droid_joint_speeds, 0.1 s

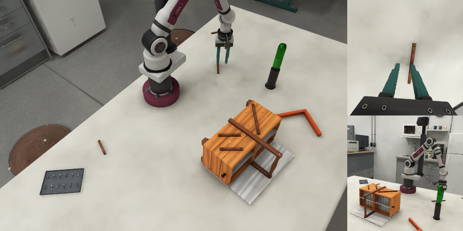R joints -72 38 117 -7 30 -62, 111 337 27, 0 0 -100, -81 -58 0, 30. Camera 645 -603 921, -44 45 -78, 77 64 -6

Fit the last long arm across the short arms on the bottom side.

[-0.08, -0.16, 0.18, 0.01, -0.03, 0.09, 0.63]
